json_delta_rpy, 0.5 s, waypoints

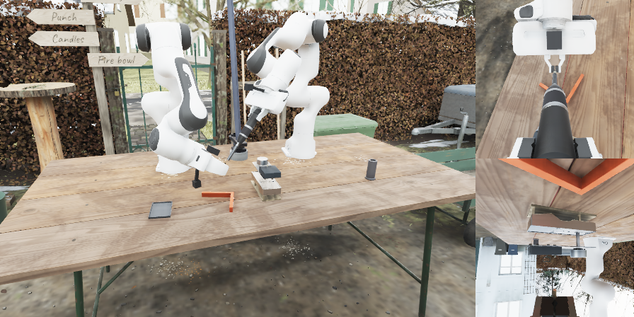R 504 -222 166, -23 83 -51, -96 -26 0, 2. L 465 -78 336, 16 -61 -78, -97 -25 -1, 33. Camera 1521 -467 575, -90 27 -34, 29 96 0

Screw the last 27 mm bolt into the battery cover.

{"right": {"position": {"x": 0.0, "y": 0.0, "z": 0.1}, "grip": 0.00}, "left": {"position": {"x": 1.2, "y": -7.7, "z": -9.8}, "rotation": {"roll": -0.2, "pitch": -0.2, "yaw": 0.0}, "grip": 0.00}}
